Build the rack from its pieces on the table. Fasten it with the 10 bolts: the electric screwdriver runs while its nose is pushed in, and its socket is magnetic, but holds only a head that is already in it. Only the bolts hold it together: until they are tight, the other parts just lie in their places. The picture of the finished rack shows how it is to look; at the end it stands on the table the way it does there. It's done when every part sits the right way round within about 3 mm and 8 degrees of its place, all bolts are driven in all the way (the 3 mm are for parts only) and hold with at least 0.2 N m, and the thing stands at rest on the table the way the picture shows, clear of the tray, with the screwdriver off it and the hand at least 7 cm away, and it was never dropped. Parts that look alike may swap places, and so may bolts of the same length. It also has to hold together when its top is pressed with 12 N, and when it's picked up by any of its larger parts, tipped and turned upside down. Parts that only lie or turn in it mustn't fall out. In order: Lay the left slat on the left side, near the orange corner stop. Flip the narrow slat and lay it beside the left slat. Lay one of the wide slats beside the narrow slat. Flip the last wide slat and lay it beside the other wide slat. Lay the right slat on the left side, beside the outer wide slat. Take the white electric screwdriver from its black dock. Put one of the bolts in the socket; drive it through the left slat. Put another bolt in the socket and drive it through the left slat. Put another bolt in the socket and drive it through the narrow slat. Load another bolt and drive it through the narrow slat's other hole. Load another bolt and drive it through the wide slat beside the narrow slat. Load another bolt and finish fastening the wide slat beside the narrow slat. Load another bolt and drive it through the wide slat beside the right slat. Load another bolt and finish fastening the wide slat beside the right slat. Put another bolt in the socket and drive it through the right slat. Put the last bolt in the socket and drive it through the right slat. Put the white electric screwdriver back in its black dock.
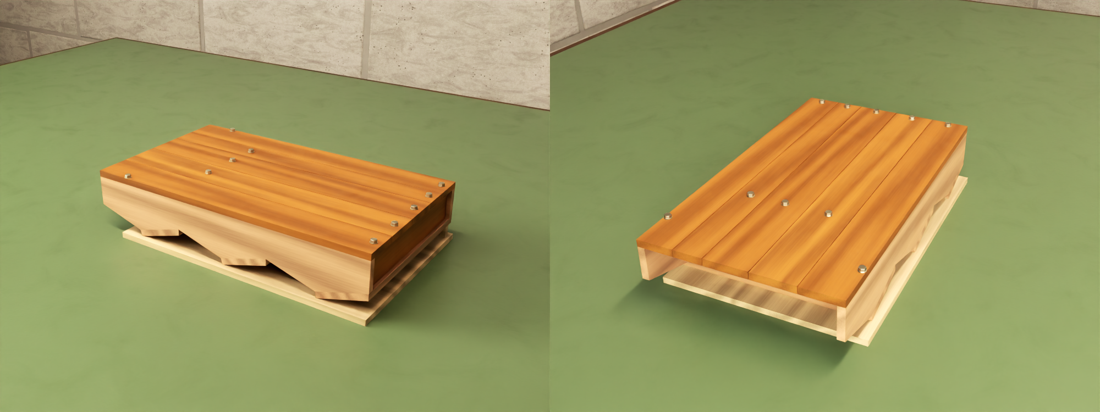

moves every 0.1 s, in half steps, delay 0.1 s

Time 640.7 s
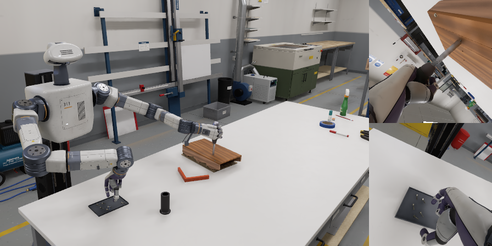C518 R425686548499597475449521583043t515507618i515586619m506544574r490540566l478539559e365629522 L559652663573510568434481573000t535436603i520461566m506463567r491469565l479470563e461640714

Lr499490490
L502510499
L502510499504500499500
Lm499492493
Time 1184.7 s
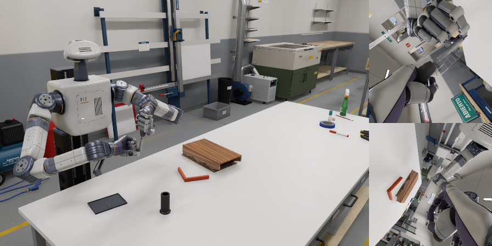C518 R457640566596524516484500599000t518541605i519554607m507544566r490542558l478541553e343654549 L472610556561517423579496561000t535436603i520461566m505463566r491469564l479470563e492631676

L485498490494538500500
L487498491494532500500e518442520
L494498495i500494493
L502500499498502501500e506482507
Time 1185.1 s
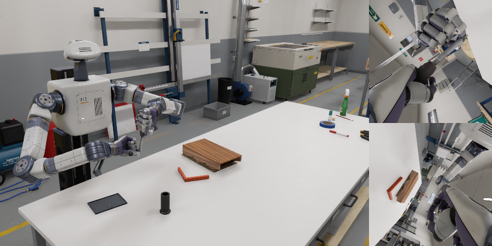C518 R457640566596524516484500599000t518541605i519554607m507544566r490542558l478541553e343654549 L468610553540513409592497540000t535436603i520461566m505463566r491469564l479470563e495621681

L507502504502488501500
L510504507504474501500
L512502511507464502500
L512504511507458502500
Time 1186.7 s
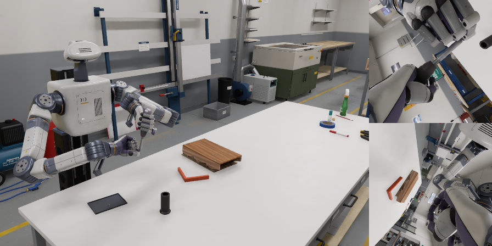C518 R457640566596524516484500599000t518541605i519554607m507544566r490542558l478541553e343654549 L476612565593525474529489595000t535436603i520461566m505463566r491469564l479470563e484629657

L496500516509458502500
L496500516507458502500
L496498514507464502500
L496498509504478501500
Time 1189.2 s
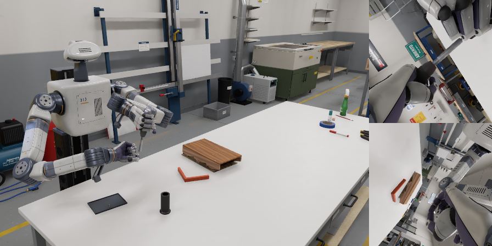C518 R456647566596524516484500599000t518541606i519553607m506543569r490541562l479540556e341657551 L476612570596527512493482598000t535436603i520461566m505463566r491468564l478470563e476625644

hold
L500498500500500500500
hold
Li501494492
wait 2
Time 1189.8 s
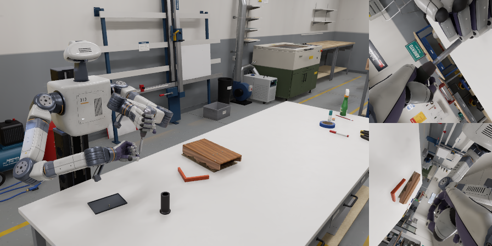C518 R456646566596524516484500599000t518541606i519553607m506543570r490541562l479540556e342657551 L476612570596526512493482598000t535436603i521461566m506463566r491468564l478470563e476625644

hold
Lm500492494
hold
Li500494492
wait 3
Lr498490492
hold
hold
Ll499489484
hold
hold
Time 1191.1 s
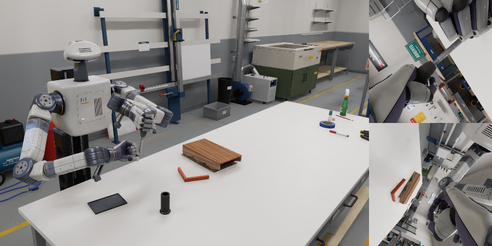C518 R456646566596524516484500599000t518541606i519553607m506543570r490541562l479540556e342657551 L476612570596526512493482598000t535436603i520461566m506463566r491468564l478470563e476625644

hold
hold
Lr499490491
hold
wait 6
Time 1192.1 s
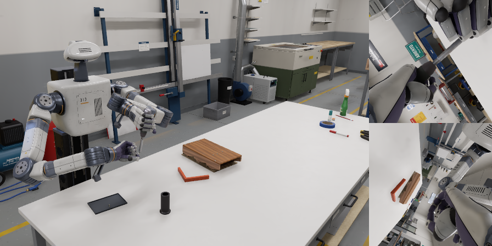C518 R456646566596524516484500599000t518541606i519553607m506543570r490541562l479540556e342657551 L476612570596526512493482598000t535436603i520461566m506463566r491469564l478470563e476625644

hold
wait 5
R500502500
R498504501 L498496501
R495508497 L501492504i500494491
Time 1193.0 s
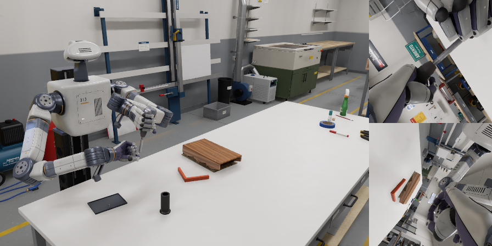C518 R456646566596524516484500599000t518541606i519553607m506543570r490541562l479540556e341657551 L476612570596526512493482598000t535436603i520461566m506463566r491469564l478470563e476625644

R488510493 L509488510501498502500
R479512485499502502500 L525490522500496500500m499492494r498490492
R469510478498510509500 L544496537500494500500
R462508471499522519500 L561504551500492500500
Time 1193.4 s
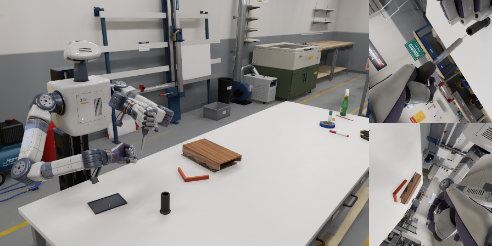C518 R454648564596525515485501599000t518541606i519553607m506543570r490541562l479540556e339657551 L479610573596526513491482598000t535436603i520461566m505463566r491469564l478470563e478624646

R459504466499536532500 L574510562502488499500i500494492
R460502462500546544500 L582516568501486498500
R462498457505558553500 L587518570501486498500
R466498454513564559500 L588518572501486498500
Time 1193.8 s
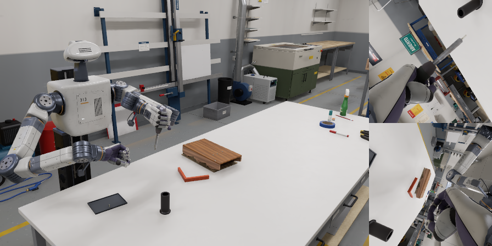C518 R446650556588547491510500600000t518541606i519553607m506543570r490541562l479540556e328651547 L493613585595524521484481597000t535436603i520461566m505463566r491469564l478470563e485627657

R470496453521568558500 L586518575502486499500e535506584
R471498450527568557500 L584516575501486498500m500492494l500489485
R472500448532568553500 L588516572501486498500
R469502444537570550500 L589516570501486498500
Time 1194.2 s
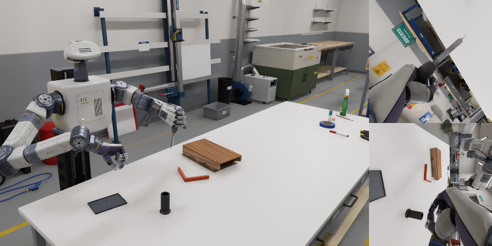C518 R438651545553578468552500585000t518541606i519553607m506543570r490541562l479540556e326639540 L510616600593522530474481595000t535436603i520461566m505463566r491469564l479470563e492629674

R469502442544570545500 L591518569502486499500
R467502445547566540500 L589520570502486499500
R468502449549562532500 L589518570502486499500
R470502455545556524500 L592518571501486498500e507492575
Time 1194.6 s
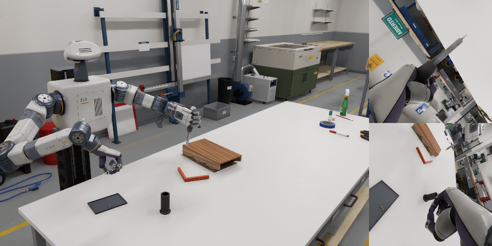C518 R431652535514597479585500553000t518541606i519553607m506543570r490541562l479540556e329633538 L528620614590520539465480592000t535436603i520461566m505463566r491469564l479470563e495630689

R477502463534542515500 L590518572501486498500
R486500475524528510500e495490497 L586520573501486498500l499489485
R494500487512516505500 L584522573502486499500r499490491
R498500494 L586520575502488499500
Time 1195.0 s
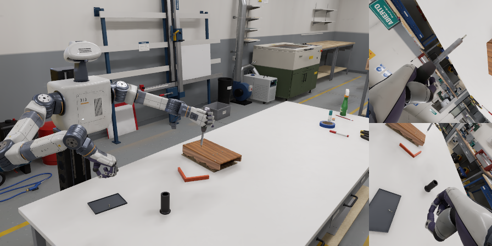C518 R427653529500600499596500529000t518541606i519553607m506543570r490541562l479540556e329631537 L545624629586518548456479587000t535436603i520461566m505463566r491469564l479470563e495629703

L589518576504488499500
L589514576501488498500
L589516576501486498500
L589516576502486499500
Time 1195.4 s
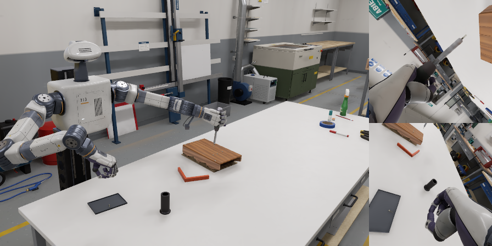C518 R426653528500600499596500527000t518541606i519553607m506543570r490541562l479540556e329631537 L563628644582516556448478583000t535436603i520461566m505463566r491469564l479470563e494628714

L589516576502488499500e496486530
L588516574502488499500
L585518569502488499500r499489492
L576522561502488499500
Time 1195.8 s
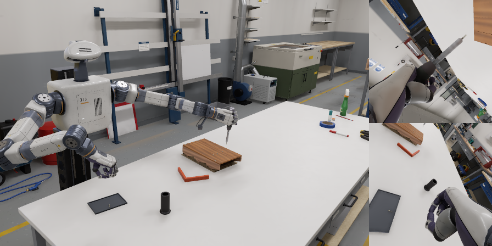C518 R426653529500600499596500527000t518541606i519553607m506543570r490541562l479540556e329631537 L580631659576514563440477577000t535436603i520461566m505463566r491469564l479470563e494626720

L562530549502492499500
L544538537500494500500
L525546522
L511548509
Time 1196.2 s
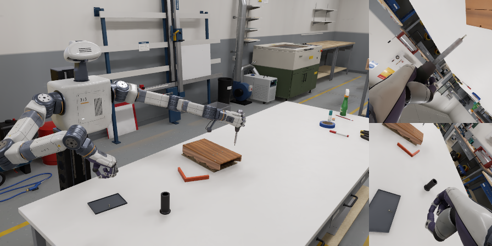C518 R427653529500600499596500527000t518541606i519553607m506543570r490541562l479540556e329631537 L592639670572512568435476572000t535436603i520461566m506463566r491468564l479470563e493628719

L502542499500500500500
L499534496r498490492
L497522497
L498514499
